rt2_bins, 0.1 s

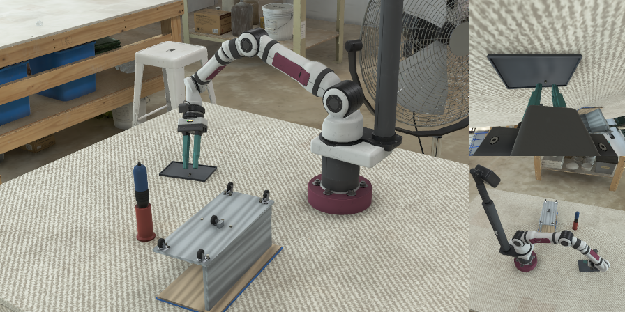R 106 -439 33, 49 29 -82, -30 94 16, 20. Camera 1475 824 887, -71 -57 -41, -61 79 -3

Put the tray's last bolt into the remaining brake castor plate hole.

0 126 129 128 130 105 124 191
